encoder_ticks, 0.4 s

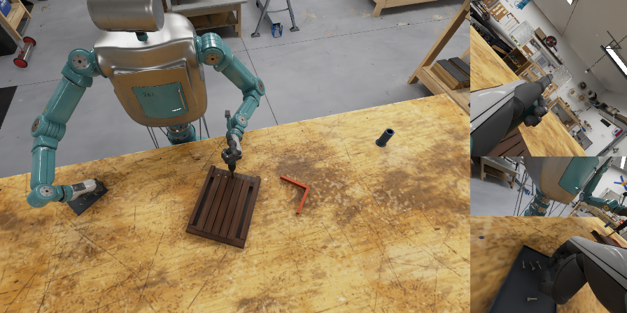R joints 52 45 -44 67 92 -103 -102, 440 -341 9, -13 -6 -99, -47 88 1, 2, tips 18 34 106, 18 60 108, 6 44 74. L joints 0 38 -9 127 -17 -13 141, 512 207 241, 57 -82 10, -82 -57 -7, 0, tips 65 -95 80, 22 -32 67, 5 -28 65. Torso joints 254. Base. Camera 965 223 961, -54 6 -84, 14 99 -3
2643,2559,1553,2815,3090,875,882,2,18,34,106,18,60,108,6,44,74,2049,2480,1951,3492,1857,1899,3657,0,65,-95,80,22,-32,67,5,-28,65,254,0,0,2048

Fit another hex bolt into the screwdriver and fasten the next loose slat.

2627,2571,1555,2839,3095,874,885,2,18,35,106,19,59,108,6,44,74,2043,2464,1953,3480,1851,1914,3656,0,65,-96,80,22,-36,62,5,-34,58,254,0,0,2048
